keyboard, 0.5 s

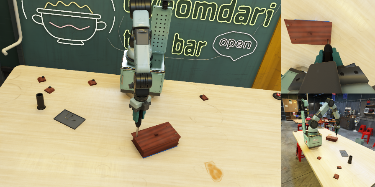R 79 959 1049, 1 100 1, -75 1 -66, 29. Camera 1917, 6 61 79, 100 -9 0

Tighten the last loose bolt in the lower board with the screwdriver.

> d40 r41 w4 x29
